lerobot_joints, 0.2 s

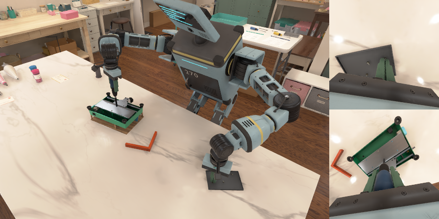R joints 134 48 -91 98 -81 97 -120, 535 -266 207, 2 0 -100, -17 -99 0, 34. L joints 123 56 -109 87 -88 73 45, 552 390 15, 0 0 -100, 25 -97 0, 1. Torso joints 346. Base. Camera 1127 597 827, -61 -52 -60, -65 76 1
{"right_j1.pos": 134.4, "right_j2.pos": 48.1, "right_j3.pos": -91.3, "right_j4.pos": 97.7, "right_j5.pos": -81.0, "right_j6.pos": 96.9, "right_j7.pos": -120.1, "right_grip.pos": 31, "left_j1.pos": 123.1, "left_j2.pos": 56.2, "left_j3.pos": -109.0, "left_j4.pos": 87.1, "left_j5.pos": -88.1, "left_j6.pos": 72.6, "left_j7.pos": 45.0, "left_grip.pos": 1, "t1.pos": 345.7, "forward.pos": 0.0, "left.pos": 0.0, "turn_left.pos": 0.0}

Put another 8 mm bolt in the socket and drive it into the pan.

{"right_j1.pos": 134.3, "right_j2.pos": 48.0, "right_j3.pos": -91.3, "right_j4.pos": 97.4, "right_j5.pos": -80.8, "right_j6.pos": 97.0, "right_j7.pos": -120.3, "right_grip.pos": 0, "left_j1.pos": 122.9, "left_j2.pos": 56.2, "left_j3.pos": -109.0, "left_j4.pos": 87.0, "left_j5.pos": -88.0, "left_j6.pos": 72.3, "left_j7.pos": 44.9, "left_grip.pos": 0, "t1.pos": 345.6, "forward.pos": 0.0, "left.pos": 0.0, "turn_left.pos": 0.0}
